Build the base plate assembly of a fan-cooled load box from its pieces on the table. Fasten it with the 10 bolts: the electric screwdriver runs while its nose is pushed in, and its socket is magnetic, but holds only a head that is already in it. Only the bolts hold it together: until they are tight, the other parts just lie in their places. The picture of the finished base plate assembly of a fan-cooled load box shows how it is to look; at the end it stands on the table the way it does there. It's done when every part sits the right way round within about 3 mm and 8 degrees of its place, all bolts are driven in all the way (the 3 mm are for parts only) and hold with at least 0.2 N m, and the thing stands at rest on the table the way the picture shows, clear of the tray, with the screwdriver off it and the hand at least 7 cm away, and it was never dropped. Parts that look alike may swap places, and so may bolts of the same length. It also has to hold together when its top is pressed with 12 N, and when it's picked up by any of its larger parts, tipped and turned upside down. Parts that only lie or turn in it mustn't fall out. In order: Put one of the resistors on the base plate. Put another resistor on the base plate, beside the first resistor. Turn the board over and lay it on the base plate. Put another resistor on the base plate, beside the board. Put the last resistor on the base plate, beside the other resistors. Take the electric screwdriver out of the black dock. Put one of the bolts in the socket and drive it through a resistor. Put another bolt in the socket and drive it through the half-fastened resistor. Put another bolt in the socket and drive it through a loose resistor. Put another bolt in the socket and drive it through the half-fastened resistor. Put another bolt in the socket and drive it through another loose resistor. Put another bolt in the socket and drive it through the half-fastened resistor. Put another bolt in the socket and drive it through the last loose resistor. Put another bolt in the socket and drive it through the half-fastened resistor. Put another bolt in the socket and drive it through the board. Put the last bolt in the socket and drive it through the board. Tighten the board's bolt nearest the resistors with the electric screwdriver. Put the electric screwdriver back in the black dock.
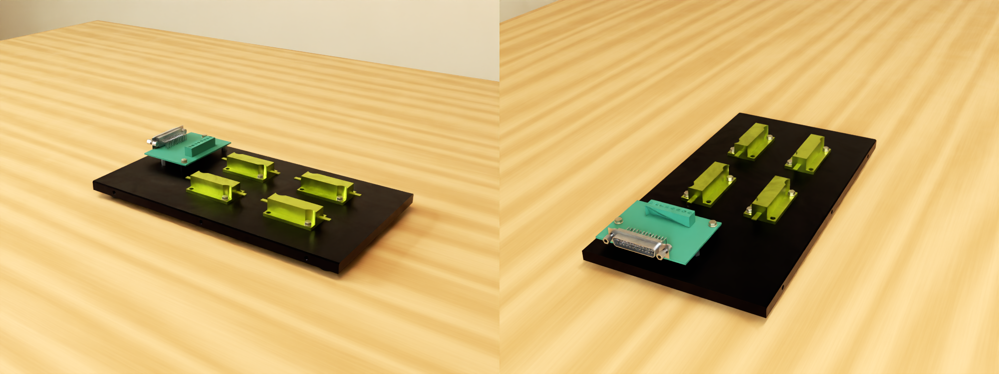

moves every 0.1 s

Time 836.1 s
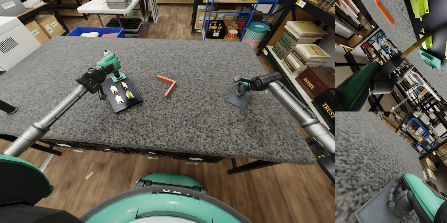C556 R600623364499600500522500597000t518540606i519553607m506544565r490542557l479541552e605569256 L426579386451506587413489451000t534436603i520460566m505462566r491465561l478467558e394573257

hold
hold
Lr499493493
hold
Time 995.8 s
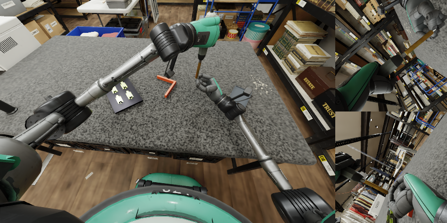C557 R529588347404474513514497599000t518541606i519553607m506545563r490544556l478542551e584597234 L532545362518506598402489518000t534436603i520460566m505461566r491465561l478467558e428568291

hold
R500498500
hold
hold
Li501493492
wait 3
L500500499
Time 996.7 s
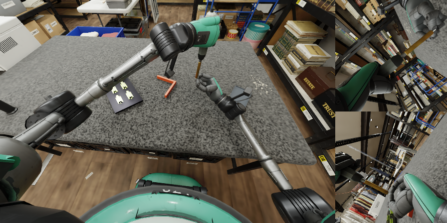C557 R529588347404474513514497599000t518541606i519553607m506545563r490544556l478542551e584597234 L532545362518506598402489518000t534436603i520460566m505461566r490465561l478467558e428568291

R499499501
R498500500500501500500
R498500499500502500500
R499499497500502500500t500504498
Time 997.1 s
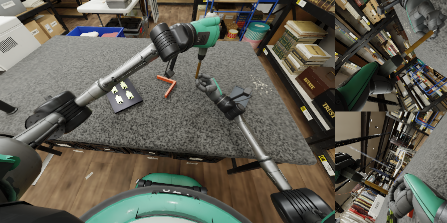C557 R529588347404474514515497599000t518541606i519553607m506545563r490544556l478542551e584597233 L532545362518506598402489518000t534436603i520460566m505461566r490465561l478467558e428568291

R500499497500502500500
R500499498500503500500
R500500500500503500500
R501500501500503500500
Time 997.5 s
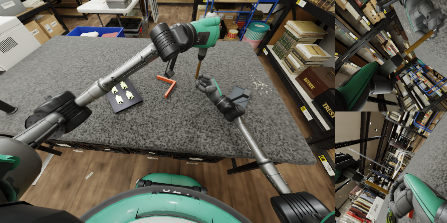C557 R529588346405474517519497598000t518541606i519553607m506545563r490544556l478542551e583598232 L532545362518506598402489518000t534436603i520460566m505461566r490465561l478467558e428568291

R501500501 Li501492492
R499499501500502500500
R498499500500503500500
R498499499500503500500
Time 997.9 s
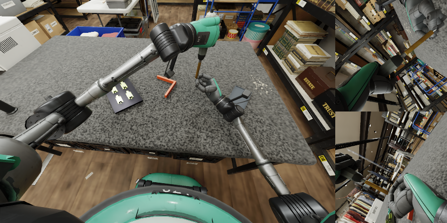C557 R529588347406474521522497598000t518541606i519553607m507545563r490544556l478542551e582598231 L532545362518505598402489518000t534436603i520460566m505461566r490465561l478467558e428568291

R499499498500502500500
R500499498500502500500
R500499499500503500500
R500500499500503500500
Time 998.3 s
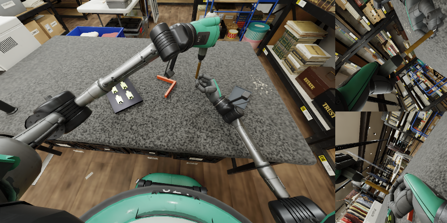C557 R529588346406474524525497597000t518541606i519553607m506545563r490544556l478542551e581599229 L532545362518506598402489518000t534436603i520460566m505461566r490465561l478467558e428568291

Ll501493491
R500499500500501500500
Lr499493493
R500501500
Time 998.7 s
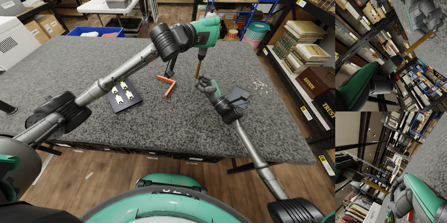C557 R529588347407474526527497596000t518541605i519553607m506545563r490544556l478542551e580599228 L532545362518506598402489518000t534436603i520460566m505461566r490465561l478467558e428568291

R500502499 Ll499492490
R500502499
Ri501496498
hold
hold
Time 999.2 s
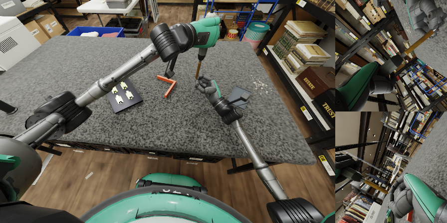C557 R529588346407474526527497596000t518541606i519553608m506545563r490544556l478542551e580600228 L532545362518506598402489518000t534436603i520460566m505461566r490465561l477467558e428568291

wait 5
Lm501493493
hold
Rt501503498 Li501492493l500492489
hold
Lm500493493
hold
Lm499493493
hold
hold
hold
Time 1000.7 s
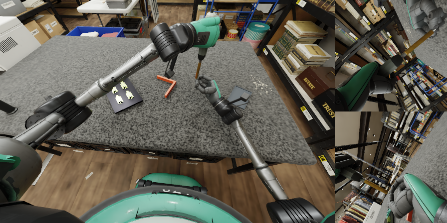C557 R529588346407474526527497596000t518541606i519553607m506545563r490544556l478542551e580600228 L532545362518506598402489518000t534436603i520460566m505461566r490465561l478467558e428568291

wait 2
Li501492492
R500500500t500502499i500498499
Rt500501500i500499500
Rt500499500i500501500
Rt500498500i500502500
Rt500497500i500503500
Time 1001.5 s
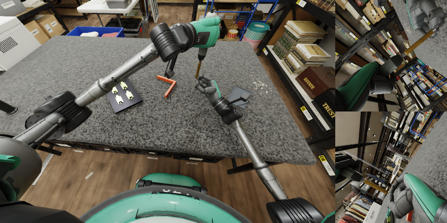C557 R529588347407474526527497596000t518539606i519554607m506545563r490544556l478542551e580600228 L532545362518506598402489518000t534436603i520460566m505461566r490465561l478467558e428568291

Rt500498500i500503500m500499502r500499501l500499501
Rm500499505r500499502l501497503
Rt500499500m500500506r500499505l500499504
Rt500496500i499503500m500500506r500497505l501499506
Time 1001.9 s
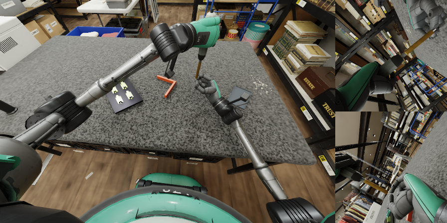C557 R529588347407474526527497596000t518538606i519557607m507545568r490542559l478540554e580600228 L532545362517506598402489518000t534436603i520460566m505461566r490465561l478467558e428568291

R500500500m500500506r500498506l501499505
R502501500m500499505l500500503 L499498500
R506501499r500500504l500500502 L497496502
R514501497500500499500l500500502 L491493504
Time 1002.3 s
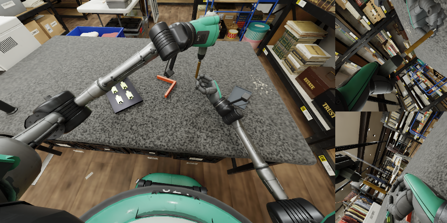C557 R530589346407474526527497596002t518534606i518560608m507544573r490540565l478540558e580599228 L531545362517506598402489518000t534436603i520460566m505461566r490465561l478467558e428568291

R522502495500500497500m500500501 L483491507
R530502494499499493500r500500501 L473492511499498500500
R536501495499498487500 L464494515499495500500r500493492
R540498498498497480500t500499500i500501500 L456498518499492500500
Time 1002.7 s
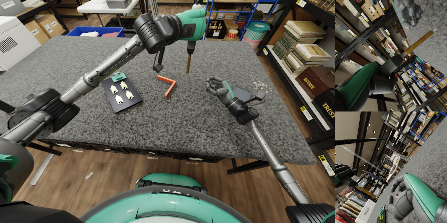C557 R543590345404487524525495597002t518534606i518560608m507544574r490540566l478539560e589596226 L520542367513506599402489514000t534436603i520460566m505461566r491465561l478467558e421565291

R540495501497497473500e560459506 L453502521500489500500
R539493503497496469500t500496501i500504500 L451505522500487500500
R539491503497495467500 L452507521500485501500
R539491503496495466500t500495501i499505500 L451508520500484500500r499493493
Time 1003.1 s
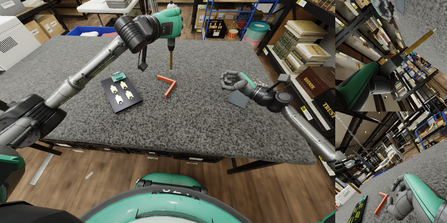C557 R558589345406529518516491598008t518531607i518563608m507544574r490540566l478539560e611578229 L499544376495505600401489496000t534436603i520460566m505461566r491465561l478467558e413566286

R539492503496496465500t500495501i499505500 L451509519500484500500
R539494504496496465500t499496500 L451509519500484500500
R539494504496496466500t499496500i499504500 L451507519499484500500i500492492
R540494504496496466500 L452508519499484500500
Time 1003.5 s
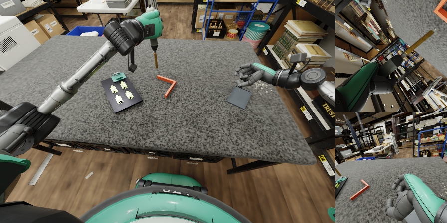C557 R575589347429570511506491599015t517526607i517568608m507544574r490540566l478539560e622558234 L479548384474505596404489475000t534436603i520460566m505461566r491465561l478467558e408568282

R540495503496496465500 L452510521500484500500
R538495503496496465500 L453513521500484500500
R536495503496496466500 L452514521500484500500
R533495504496496468500 L452514519500484500500r499493493
